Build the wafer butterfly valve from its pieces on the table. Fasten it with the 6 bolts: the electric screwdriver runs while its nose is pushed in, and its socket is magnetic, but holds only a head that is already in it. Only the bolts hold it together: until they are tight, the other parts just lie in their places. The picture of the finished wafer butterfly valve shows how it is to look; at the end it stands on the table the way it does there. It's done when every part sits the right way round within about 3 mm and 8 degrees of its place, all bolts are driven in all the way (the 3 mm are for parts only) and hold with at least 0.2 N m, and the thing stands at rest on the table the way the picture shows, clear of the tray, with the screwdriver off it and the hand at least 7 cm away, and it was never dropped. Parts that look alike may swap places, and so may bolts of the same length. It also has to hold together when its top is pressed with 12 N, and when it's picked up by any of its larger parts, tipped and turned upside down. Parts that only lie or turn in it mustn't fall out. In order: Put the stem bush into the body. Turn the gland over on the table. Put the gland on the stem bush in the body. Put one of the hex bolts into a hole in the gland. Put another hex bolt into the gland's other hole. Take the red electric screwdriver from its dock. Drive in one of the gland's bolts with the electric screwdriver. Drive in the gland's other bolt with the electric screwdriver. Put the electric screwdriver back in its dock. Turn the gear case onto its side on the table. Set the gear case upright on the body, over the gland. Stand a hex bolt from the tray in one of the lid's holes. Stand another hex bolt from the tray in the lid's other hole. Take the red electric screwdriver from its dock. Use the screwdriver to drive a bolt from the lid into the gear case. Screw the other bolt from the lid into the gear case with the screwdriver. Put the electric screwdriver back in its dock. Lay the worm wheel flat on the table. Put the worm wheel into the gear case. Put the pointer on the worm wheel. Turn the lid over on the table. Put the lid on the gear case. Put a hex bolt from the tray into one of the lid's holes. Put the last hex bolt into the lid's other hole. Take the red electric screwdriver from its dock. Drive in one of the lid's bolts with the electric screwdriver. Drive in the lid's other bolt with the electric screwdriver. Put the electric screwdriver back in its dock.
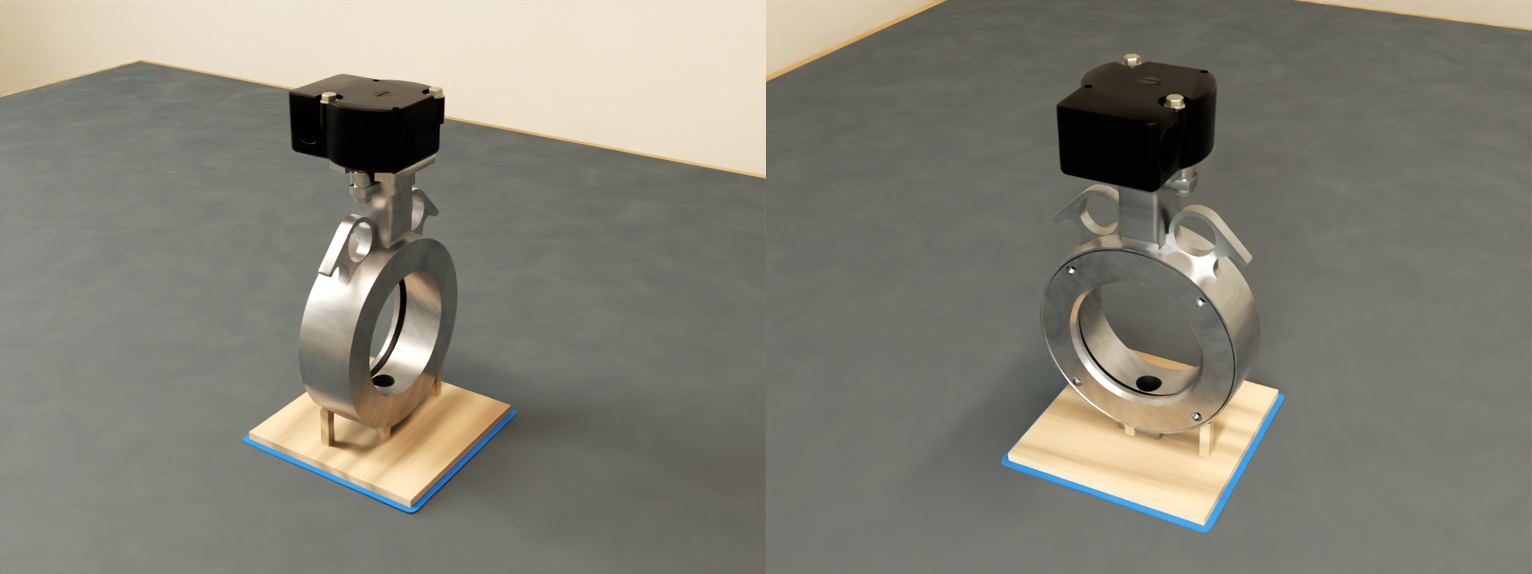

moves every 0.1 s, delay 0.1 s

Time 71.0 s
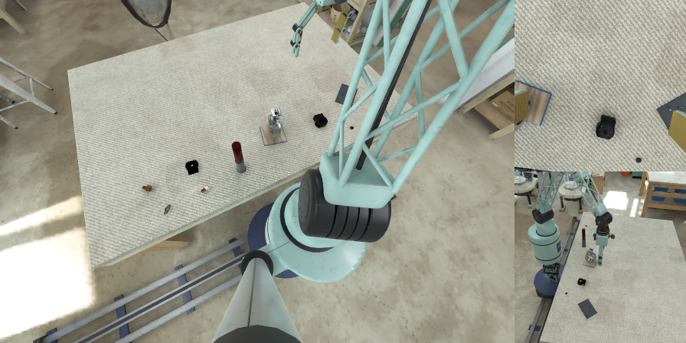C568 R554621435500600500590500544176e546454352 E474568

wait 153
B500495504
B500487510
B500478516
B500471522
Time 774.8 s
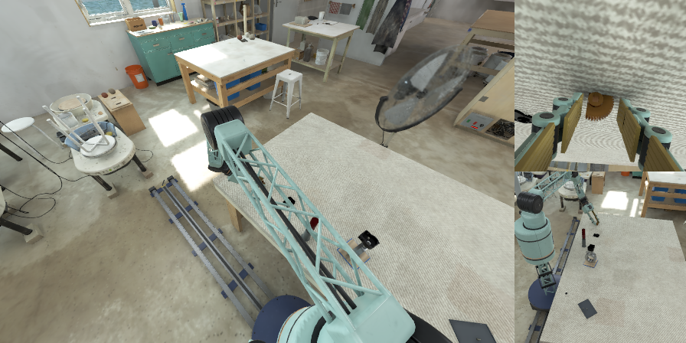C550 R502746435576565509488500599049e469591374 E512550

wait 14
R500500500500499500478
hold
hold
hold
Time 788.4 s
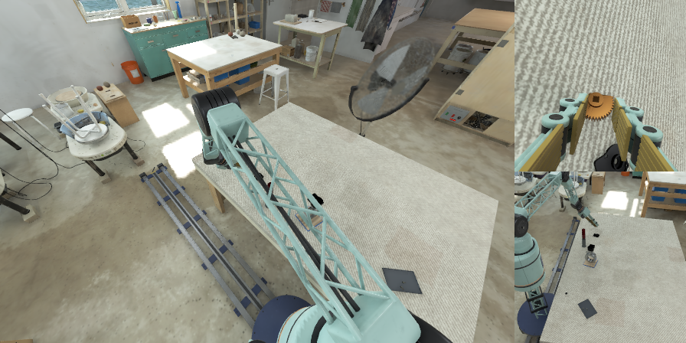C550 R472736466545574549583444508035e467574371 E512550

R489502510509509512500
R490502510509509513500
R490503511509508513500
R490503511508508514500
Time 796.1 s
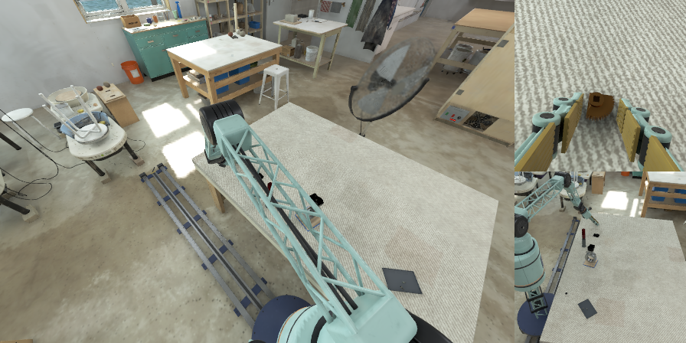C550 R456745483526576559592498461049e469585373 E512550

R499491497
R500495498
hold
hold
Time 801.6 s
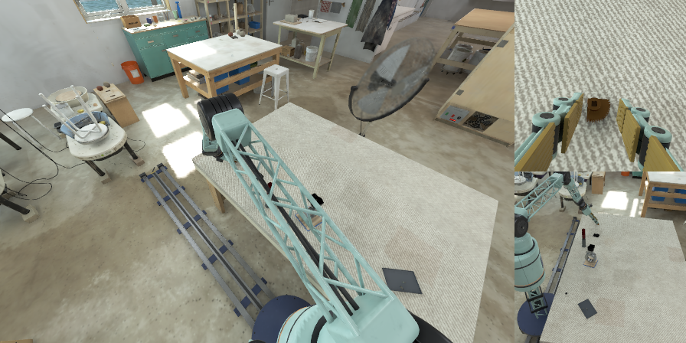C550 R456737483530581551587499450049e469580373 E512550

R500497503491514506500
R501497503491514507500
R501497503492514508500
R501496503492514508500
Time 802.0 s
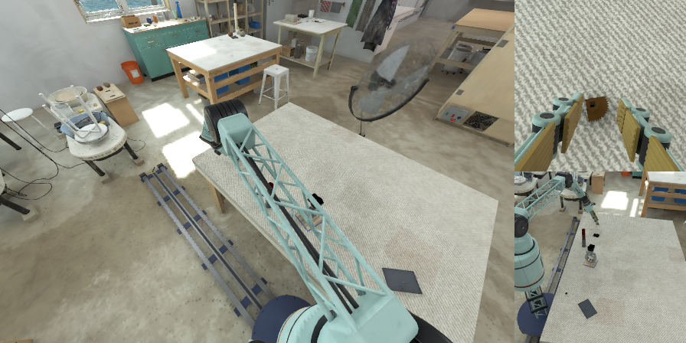C550 R455736484532589533574499433049e472585375 E512550

R502497503492513509500
R502499504492513510500
R503497503492513510500
R503497503493513510500
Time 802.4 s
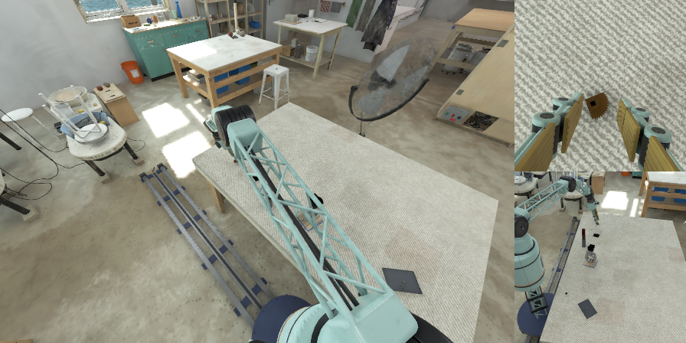C550 R456734485525596516559498419049e478593379 E512550

R503499503494513511500
R503498503494513512500
R504498502494513513503
R505498502494513513500
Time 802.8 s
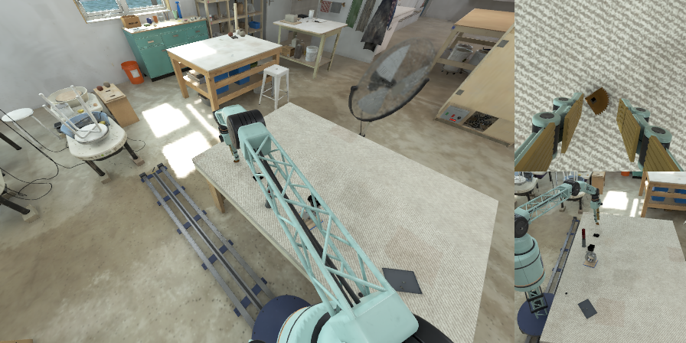C550 R456733486511599504542499409049e487599383 E512550

R505497502495513513500
R505498502496513513495
R505498501497512514500
R505498501497512514500
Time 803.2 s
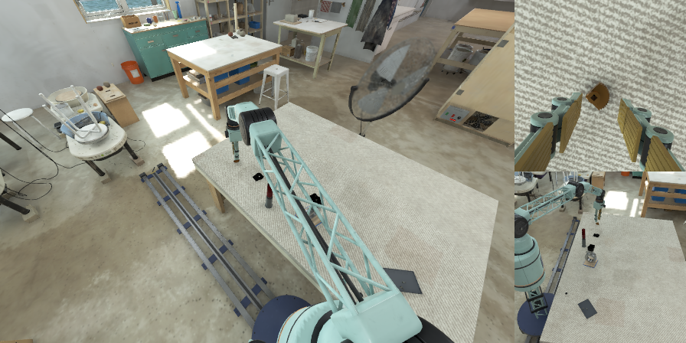C550 R458732487493600497524499403052e497599387 E512550

R506498501498513514500
R505499501498513514500
R505497500499513514500
R505499500500513514500
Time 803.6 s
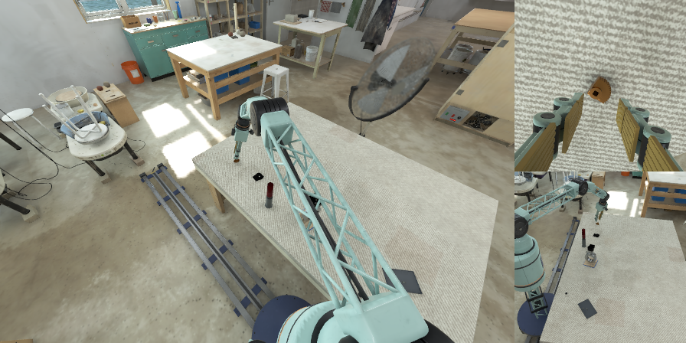C550 R459730487473596498505499400048e507591390 E512550

R505498499501513514503
R505499498501513514500
R505499498501513513500
R504500498502513512496
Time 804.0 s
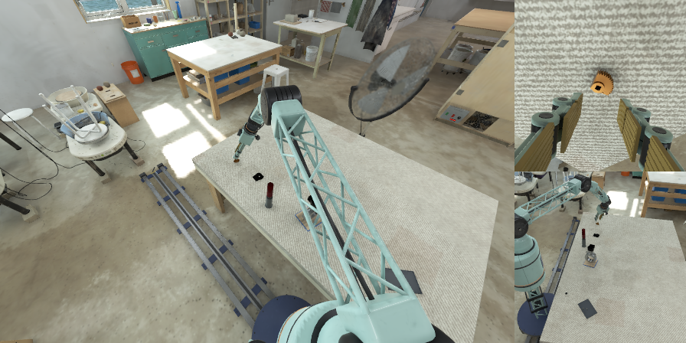C550 R460730487455589506486500401051e516581391 E512550

R504499498503514512500
R504499497503513511500
R504500498503512510500
R502501500502508507500
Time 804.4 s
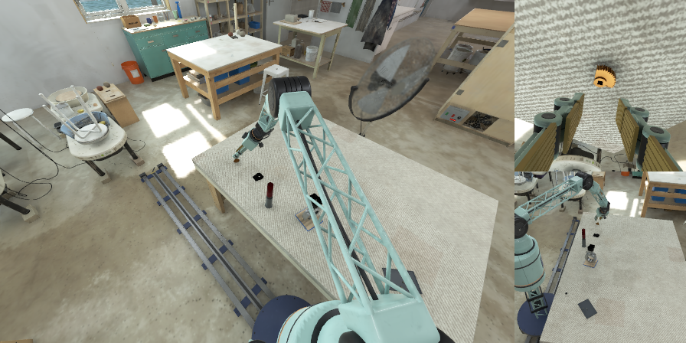C550 R461729486443580521466501406046e522574392 E512550

R500502501500504504500
R499503501
R499502501500500500500
hold
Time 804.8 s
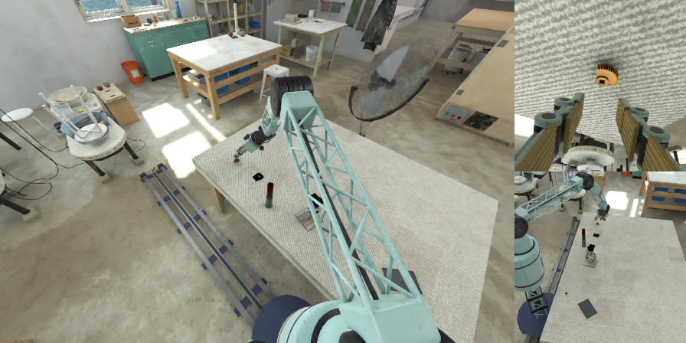C550 R461730487441577525461499408046e524574392 E512550

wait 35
R500500500500500500493
R499505500
R496511501500500500488
R495515502
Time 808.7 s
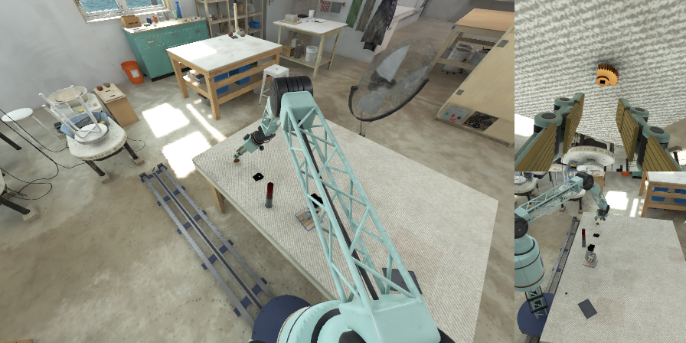C550 R461730487441577525461500408046e523574392 E512550

R495514502
R497511502
R497509501
R498507501
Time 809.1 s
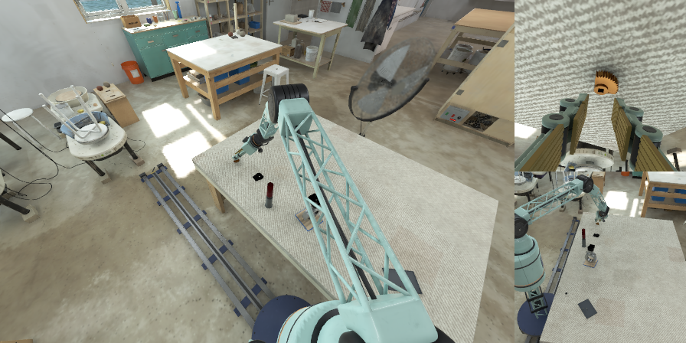C550 R459736488441577524461499408034e522581393 E512550

R498505501
R499504501
R499503501
R499503501
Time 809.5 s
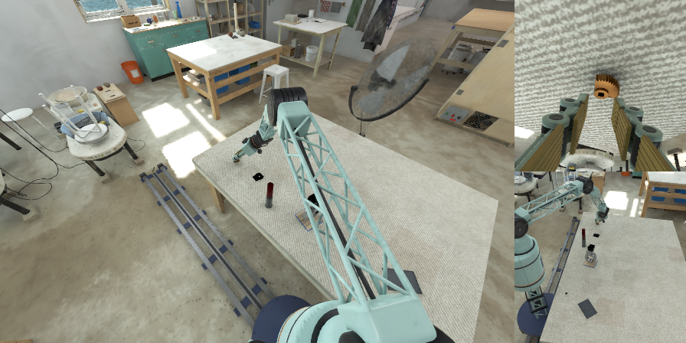C550 R458738488441577525461500408034e521583393 E512550

hold
R499501500
hold
R500501500
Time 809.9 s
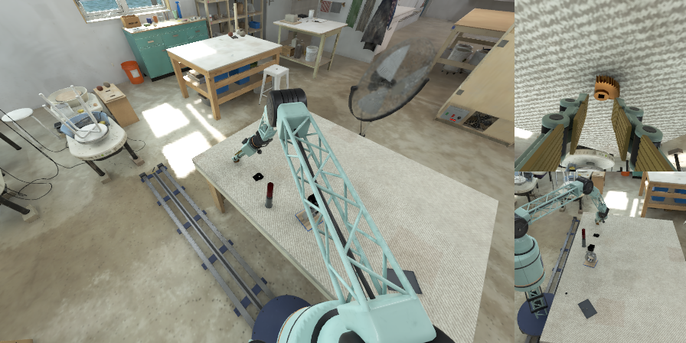C550 R458740488441577525461500408034e521584393 E512550

R500501500
hold
hold
R500500501
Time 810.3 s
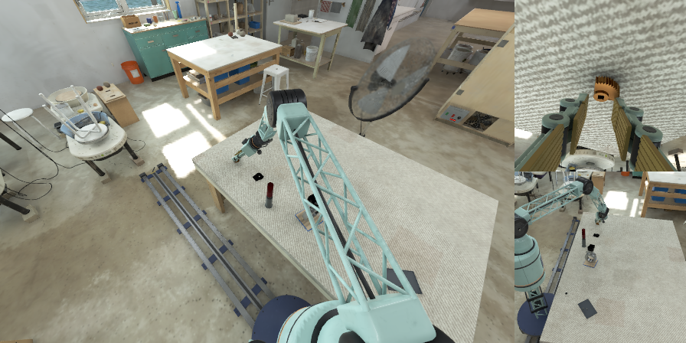C550 R458740488441577525461500408034e521585393 E512550

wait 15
R500500500500500500478
hold
hold
hold
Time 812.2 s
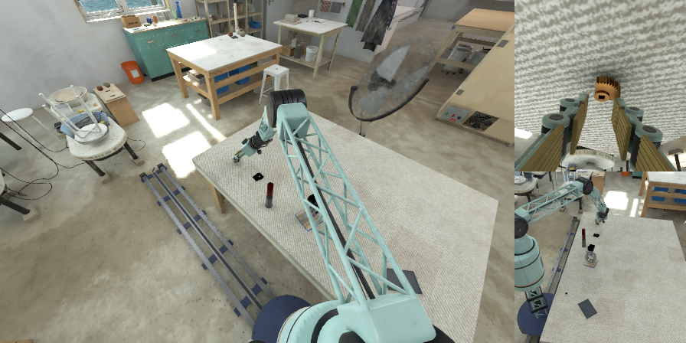C550 R458740489441577525461500408034e521585393 E512550

hold
hold
hold
R500500500500500500490
hold
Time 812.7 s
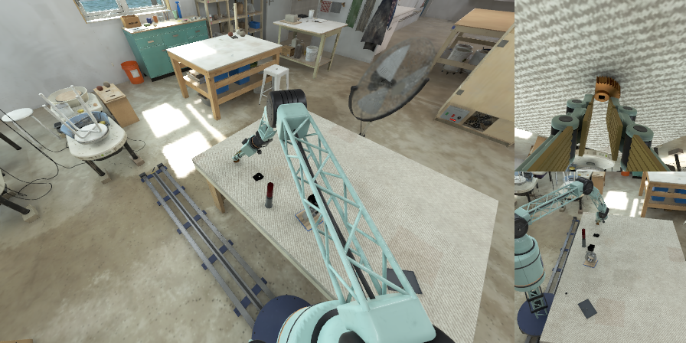C550 R458740489441577525461500408019e521585393 E512550

hold
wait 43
R500496500
R501488499
R501475499500499499500
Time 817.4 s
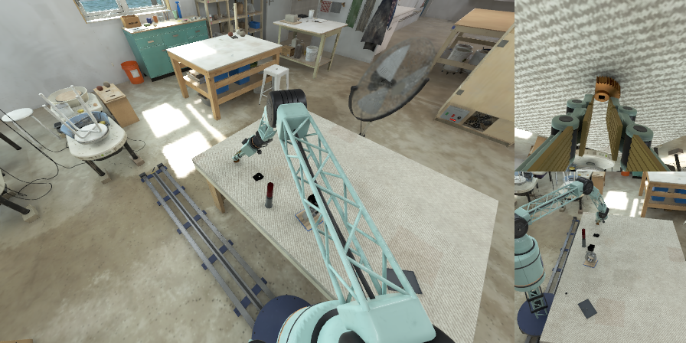C550 R458740489441577525461500408019e521584393 E512550

R499462499500497498500
R498454499500494497500
R499451500500491496500
R499451499500487495500
